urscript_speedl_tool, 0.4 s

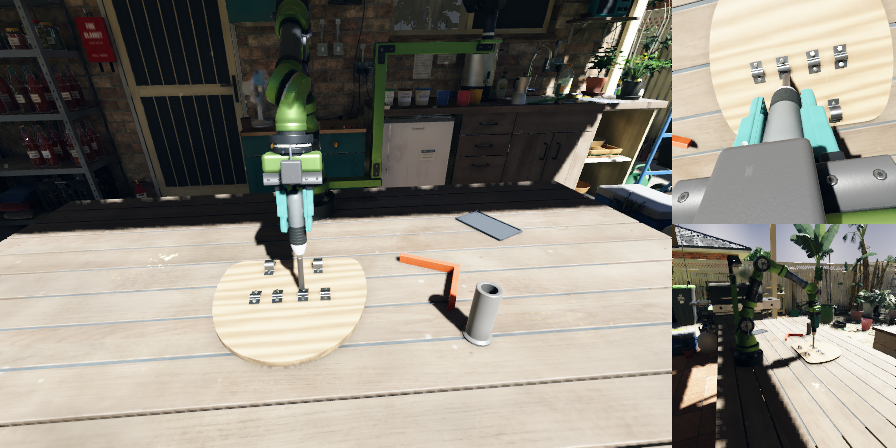R -74 252 483, 0 99 -17, -100 -1 -5, 32. Camera 422, -1 47 88, 100 2 0

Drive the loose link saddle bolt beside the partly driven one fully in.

speedl(in_tool([0.004, 0.001, 0.001, 0.00, 0.00, 0.00]), a=5)
rq_move(254)
